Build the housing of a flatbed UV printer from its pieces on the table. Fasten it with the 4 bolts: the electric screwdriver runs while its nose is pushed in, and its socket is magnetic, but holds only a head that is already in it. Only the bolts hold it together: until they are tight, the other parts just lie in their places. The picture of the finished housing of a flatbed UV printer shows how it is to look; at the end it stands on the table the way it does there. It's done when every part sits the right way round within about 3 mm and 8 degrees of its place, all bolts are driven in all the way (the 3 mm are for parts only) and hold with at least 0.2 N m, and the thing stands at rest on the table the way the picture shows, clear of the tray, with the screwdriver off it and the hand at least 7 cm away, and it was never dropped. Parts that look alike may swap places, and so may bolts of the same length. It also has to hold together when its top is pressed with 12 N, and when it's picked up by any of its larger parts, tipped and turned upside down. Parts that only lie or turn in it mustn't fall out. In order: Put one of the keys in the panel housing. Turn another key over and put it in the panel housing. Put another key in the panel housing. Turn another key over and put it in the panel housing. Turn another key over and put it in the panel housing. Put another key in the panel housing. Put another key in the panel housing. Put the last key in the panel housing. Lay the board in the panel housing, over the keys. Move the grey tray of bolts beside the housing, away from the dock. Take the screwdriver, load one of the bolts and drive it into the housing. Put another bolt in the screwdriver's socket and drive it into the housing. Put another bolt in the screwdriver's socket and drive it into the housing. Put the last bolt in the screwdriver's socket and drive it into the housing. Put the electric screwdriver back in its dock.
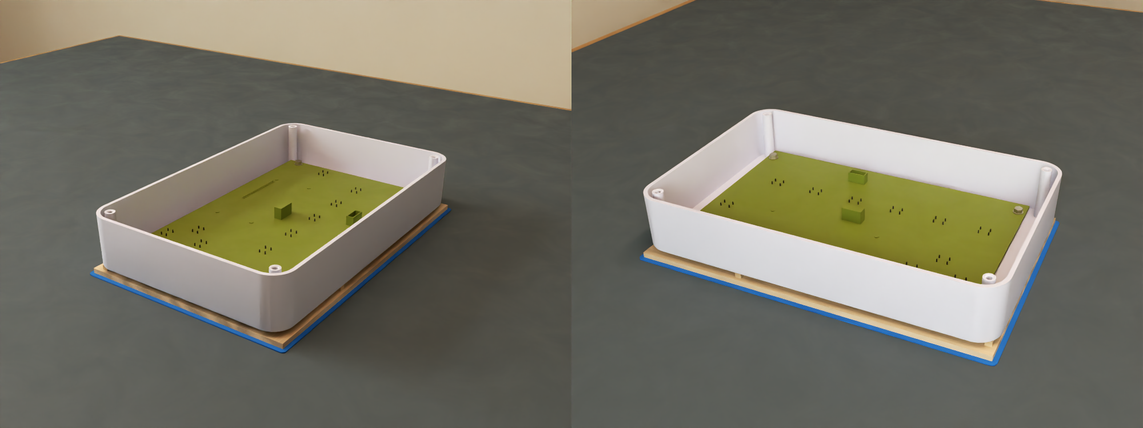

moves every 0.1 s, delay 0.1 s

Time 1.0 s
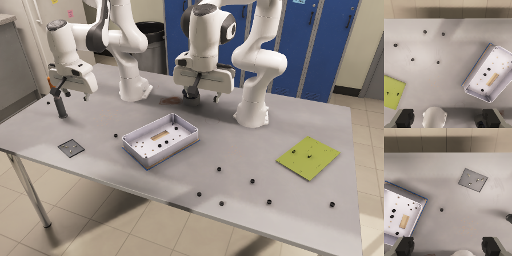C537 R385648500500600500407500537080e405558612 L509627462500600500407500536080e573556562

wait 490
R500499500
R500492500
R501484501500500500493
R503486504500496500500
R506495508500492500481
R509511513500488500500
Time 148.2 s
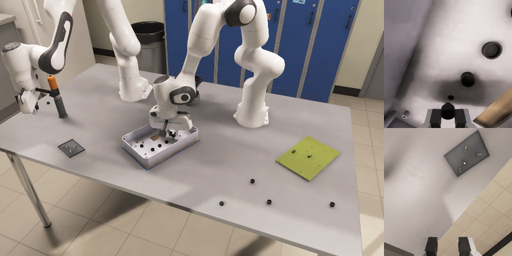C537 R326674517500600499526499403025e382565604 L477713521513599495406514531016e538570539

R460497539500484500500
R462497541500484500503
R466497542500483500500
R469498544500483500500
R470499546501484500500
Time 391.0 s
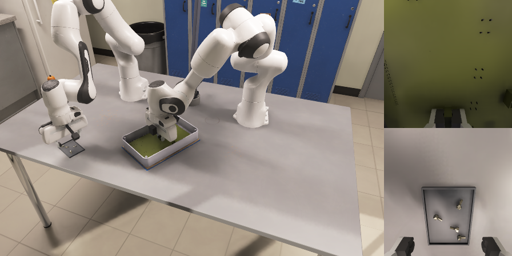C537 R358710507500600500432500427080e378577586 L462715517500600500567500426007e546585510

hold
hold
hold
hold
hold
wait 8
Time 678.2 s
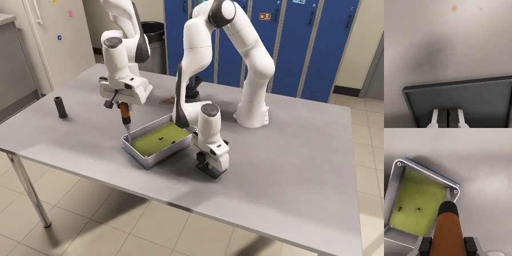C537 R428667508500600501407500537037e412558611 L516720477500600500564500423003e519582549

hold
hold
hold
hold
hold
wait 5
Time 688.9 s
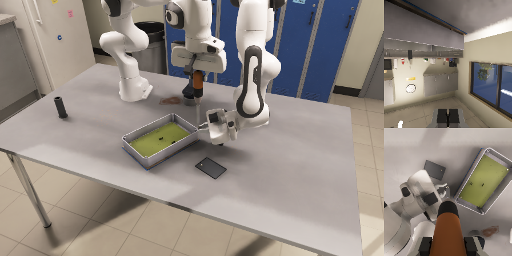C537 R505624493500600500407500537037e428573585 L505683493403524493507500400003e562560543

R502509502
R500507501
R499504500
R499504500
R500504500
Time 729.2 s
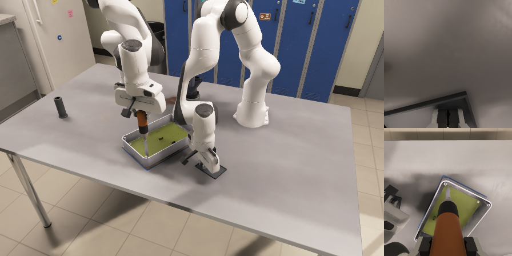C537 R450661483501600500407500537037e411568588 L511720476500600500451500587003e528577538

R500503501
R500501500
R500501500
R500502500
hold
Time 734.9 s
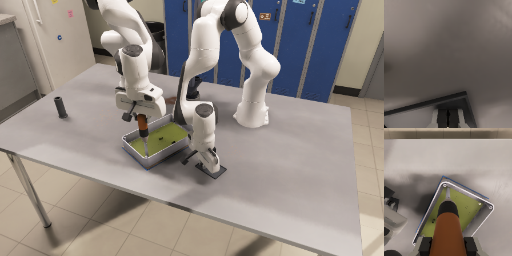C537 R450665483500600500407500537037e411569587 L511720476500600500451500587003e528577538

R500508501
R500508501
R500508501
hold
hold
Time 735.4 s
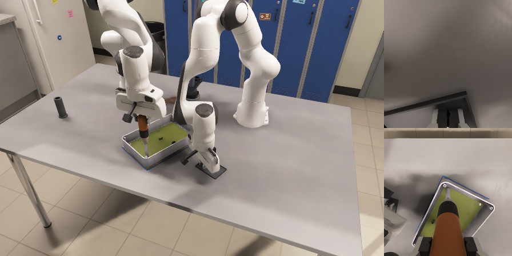C537 R451666483500600501407500537037e411569586 L511720476500600500451500587003e528577538

hold
R500508501
hold
R499508501
R499508501
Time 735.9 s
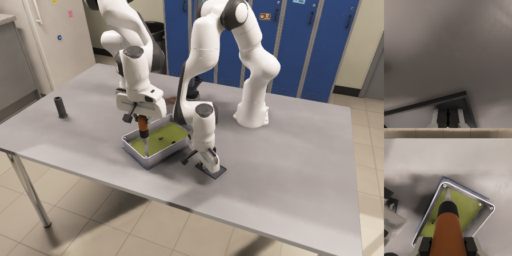C537 R451666483500600501407500537037e411569586 L511720476500600500451500587003e528577538

hold
hold
R500508501
hold
R500508501
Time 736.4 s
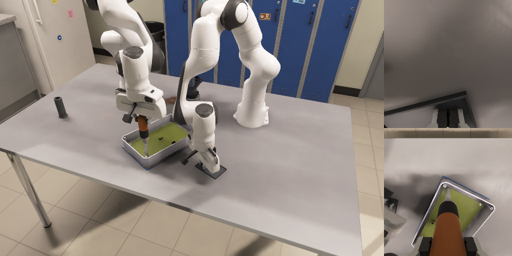C537 R451666483500600501407500537037e411569586 L511720476500600500451500587003e528577538

hold
hold
hold
hold
hold
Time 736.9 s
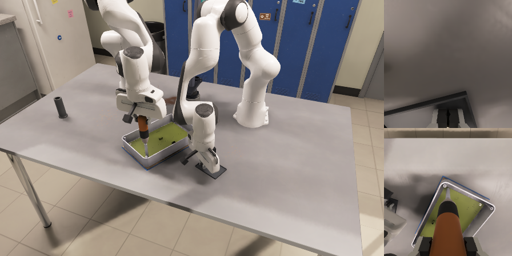C537 R451666483500600501407500537037e411569586 L511720476500600500451500587003e528577538

hold
R499508501
hold
hold
R500508501
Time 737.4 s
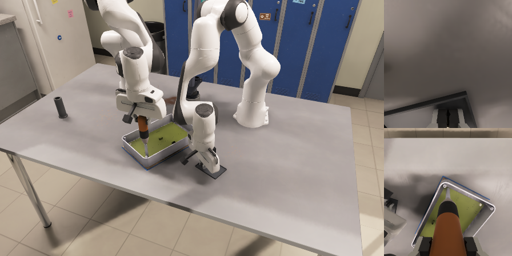C537 R450666483500600501407500537037e411569586 L511720476500600500451500587003e528577538

hold
hold
hold
hold
hold
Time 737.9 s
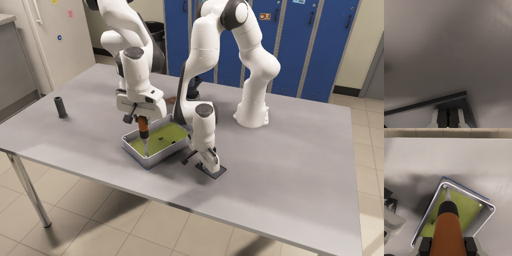C537 R451667483500600500407500536037e411569586 L511720476500600500451500587003e528577538

hold
hold
hold
hold
hold
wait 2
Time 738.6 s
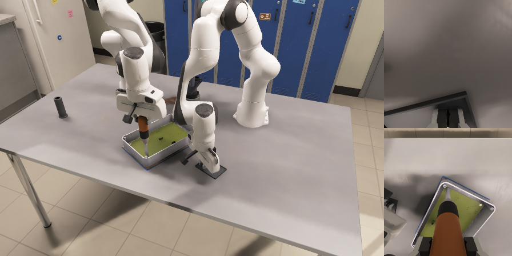C537 R451667483500600500407500537037e411569586 L511720476500600500451500587003e528577538

hold
hold
hold
hold
hold
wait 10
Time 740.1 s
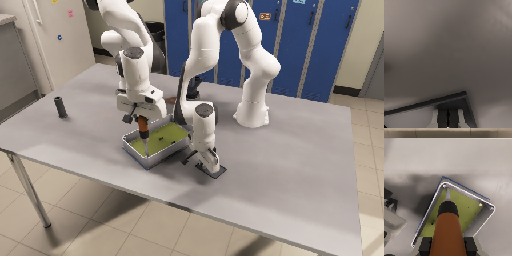C537 R451667483500600500407500537037e411569586 L511720476500600500451500587003e528577538

hold
hold
hold
hold
hold
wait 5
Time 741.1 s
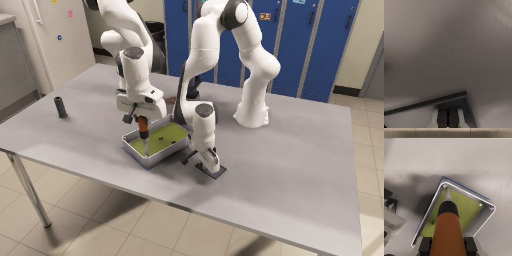C537 R451667483500600500407500537037e411569586 L511720476500600500451500587003e528577538

hold
hold
hold
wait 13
L500493500500499500500
L500483500500498501500
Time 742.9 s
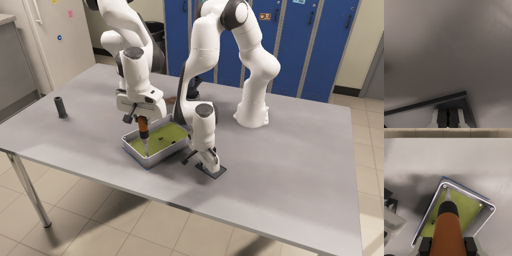C537 R451667483500600500407500537037e411569586 L511720476500600500451500587003e528577538

L500479501502494502500
L501484503504488503500
L501488504505483503500
L500490504505482504500
L500491503505482504500
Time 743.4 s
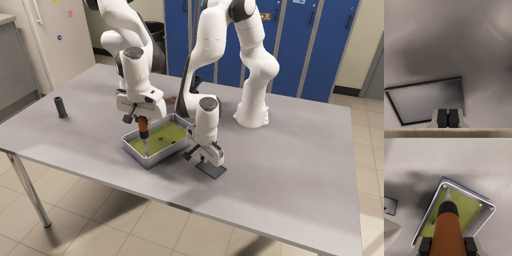C537 R451667483500600500407500537037e411569586 L511712478495600504435493576003e534571542

L501492504506482504500
L500492504506483504500
L500491504505483504500
L500492504506482504500
L501492504506482505500
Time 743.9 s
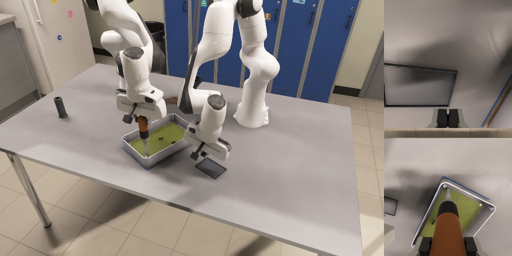C537 R451667483500600500407500537037e411569586 L511707480485598511415481549003e540568542

L501493504506483504500
L501492504506483504500
R499506501 L500493504506483504500
R499503501 L500493504506483505500
R499500501 L500493505507483505500
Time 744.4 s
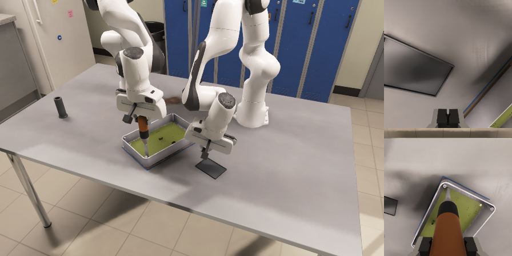C537 R451667483500600500407500537037e411569586 L511703482473595514406470517003e546565543

R500498501 L501493504507483505500
R500497500 L500493504507483505500
R500495500 L500493504507483505500
R500491500 L500492504508484506500
R501487500 L500492504508484506500
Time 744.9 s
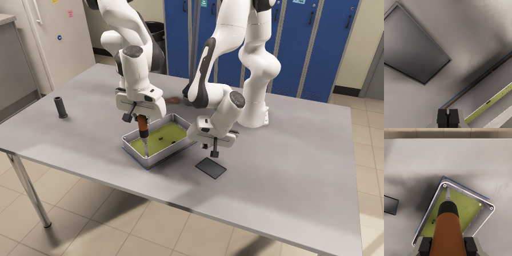C537 R450665483500600500407500537037e411569587 L512700484459590515409462482003e552562544

R501485504 L499492503508484506500
R500484512 L499493504508484506500
R504479523 L500493504509485506500
R510475533 L500494504509485507500
R518470536 L499493504509485507500
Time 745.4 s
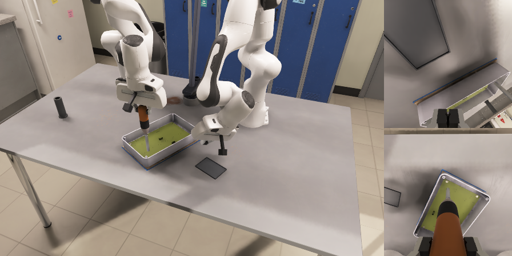C537 R452657490501600500407501537037e412565593 L511696486445582514424458451003e558561545

R523469533 L499493505509485507500
R528467528 L500492505509485508500
R532466523 L500492504510486508500
R537465517 L500493504510487508500
R540465511 L499493504510487509500
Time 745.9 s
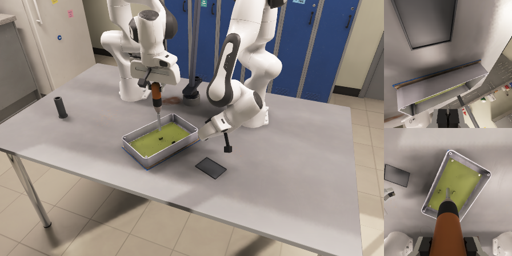C537 R466640505500600500407500537037e417559610 L511692489431572510447459426003e564559546

R542467504 L499493504511487510500
R544470498 L499494504511487510500
R545475491 L499494503511488510500
R545478484 L498493503511489510500
R542485477 L499494503511489511500
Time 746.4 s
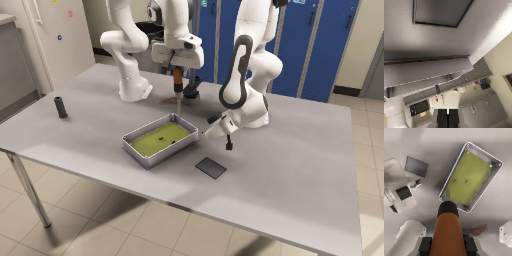C537 R488625505500600501407500537037e420561605 L510688490418557504474469409003e567559546

R539493472 L499494503511490511500
R531500474 L499494503512490512500
R521504481 L498494503512491512500
R512503490 L497494504512491513500
L496494503512492513500
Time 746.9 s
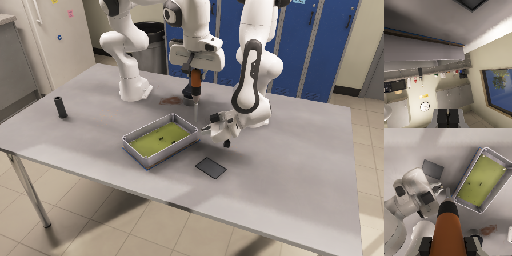C537 R504623493500600501407500537037e426572585 L509685492408538498496487401003e568559545

L494495502510494511500
R499498500 L490497502506496508500
L491498502503498505500
hold
R500499500
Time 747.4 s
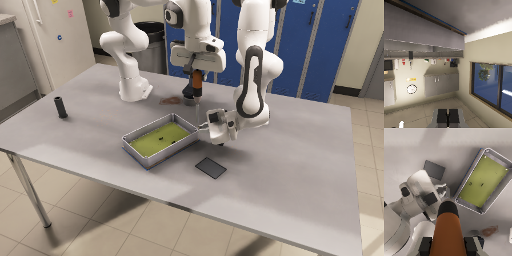C537 R505624493500600501407500537037e427573584 L506683493403525494506500400003e564560542

hold
hold
hold
hold
hold
hold
hold
L500500500500499500500
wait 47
R500499500
R502504500
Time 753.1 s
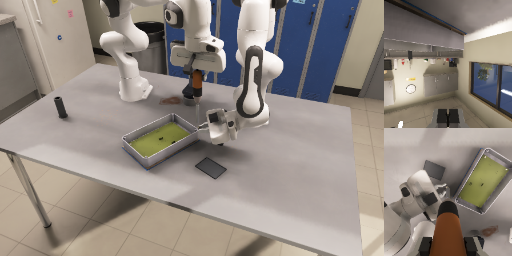C537 R505624493500600500407500537037e427573584 L506683493403525493507500400003e564560542

R505508501
R504510501
R502507501
R500506500
R500505500
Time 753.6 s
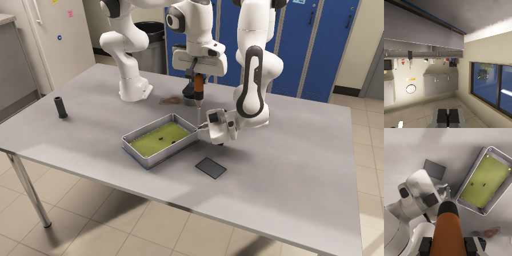C537 R506628493500600501407500537037e427573584 L505683493403525493507500400003e564560542

R499504500
R499504500
R500502500
R500502501
R500502501
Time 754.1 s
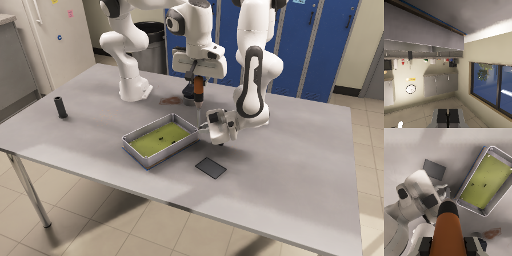C537 R506630493500600501407500537037e427573583 L506683493403525493507500400003e563560542

R500502500
R500503500
hold
R500503500
R500503500
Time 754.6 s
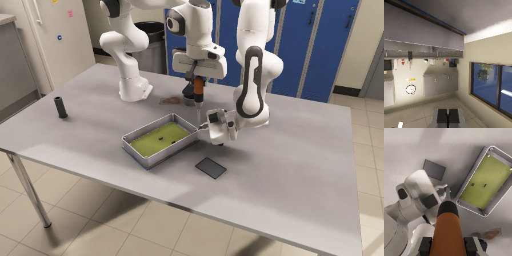C537 R506630493500600500407500537037e427573584 L505683493403525493507500400003e563560542

hold
R500503501
hold
R500503500
hold
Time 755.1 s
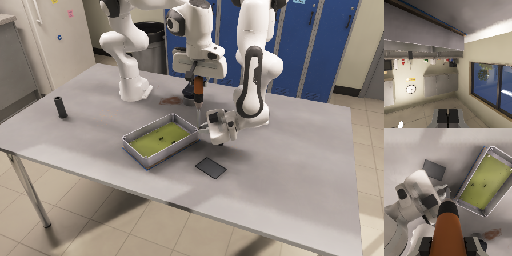C537 R506630493500600500407500537037e427573584 L505683493403525493507500400002e563560542

L500498500
R500501500
R500500501
hold
hold
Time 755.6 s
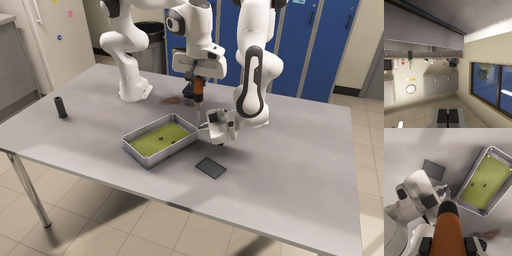C537 R506630493500600500407500537037e427573584 L505683493403525493507500400002e563560542

hold
hold
hold
hold
hold
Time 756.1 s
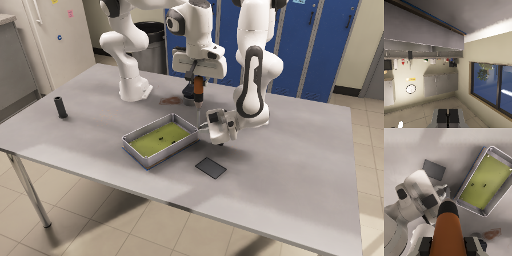C537 R506630493500600500407500537037e427573584 L505683493403525493507500400003e564560542

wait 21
R500502500
hold
R500503500
hold
hold
hold
R500503501
hold
R500503500
R500503500
hold
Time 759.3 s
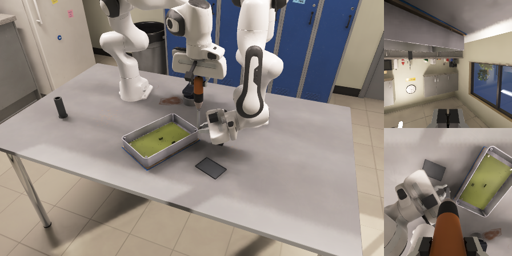C537 R506630493500600500407500537037e427573584 L505683493403525493507500400003e563560542

R500501501
R501499500
hold
hold
hold
